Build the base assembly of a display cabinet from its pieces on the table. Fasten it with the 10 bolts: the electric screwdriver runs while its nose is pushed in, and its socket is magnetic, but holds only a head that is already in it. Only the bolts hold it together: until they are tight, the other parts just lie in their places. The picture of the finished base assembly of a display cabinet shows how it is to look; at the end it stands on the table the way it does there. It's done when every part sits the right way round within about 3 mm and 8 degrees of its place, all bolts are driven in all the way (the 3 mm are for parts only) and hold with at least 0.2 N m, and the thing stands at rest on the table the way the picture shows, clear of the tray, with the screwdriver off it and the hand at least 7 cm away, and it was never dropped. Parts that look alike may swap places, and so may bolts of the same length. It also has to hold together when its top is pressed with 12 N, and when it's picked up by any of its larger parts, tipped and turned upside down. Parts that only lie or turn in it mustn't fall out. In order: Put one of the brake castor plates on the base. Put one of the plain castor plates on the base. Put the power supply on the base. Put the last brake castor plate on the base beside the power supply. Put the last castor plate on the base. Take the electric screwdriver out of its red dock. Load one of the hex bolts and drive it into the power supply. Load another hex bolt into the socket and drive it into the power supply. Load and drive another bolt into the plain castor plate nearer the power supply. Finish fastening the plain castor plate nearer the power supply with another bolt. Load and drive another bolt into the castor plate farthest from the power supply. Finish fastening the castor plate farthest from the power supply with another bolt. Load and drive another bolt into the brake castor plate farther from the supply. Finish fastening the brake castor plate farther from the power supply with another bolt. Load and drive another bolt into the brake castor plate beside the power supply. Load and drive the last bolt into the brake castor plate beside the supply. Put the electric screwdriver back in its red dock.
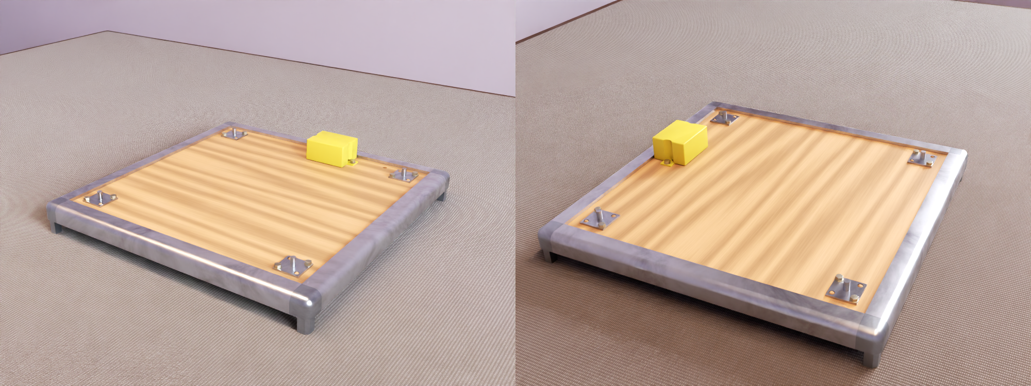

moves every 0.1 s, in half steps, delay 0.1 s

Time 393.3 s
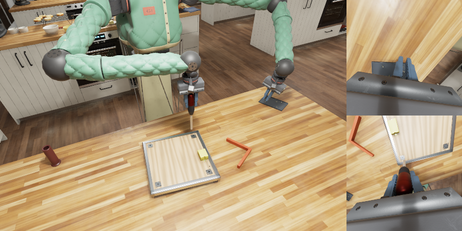C539 R511654447500600500402500479032e386587435 L627694509486599508442485580009e651585619

L564502541482554478500
L563506542489542483500
L560508542493530487500
L549518534495520491500
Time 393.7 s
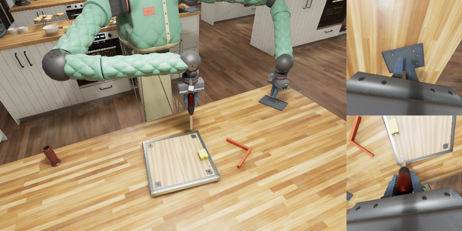C539 R511654447500600500402500479032e386587435 L641695518500600501469499595009e651580629

L525532520
L508530509
hold
L499498501
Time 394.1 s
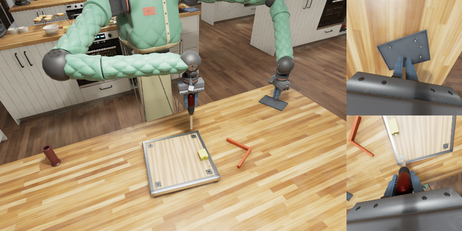C539 R511654447500600500402500479032e386587435 L645701520501600500473500596009e651581630

hold
hold
hold
hold
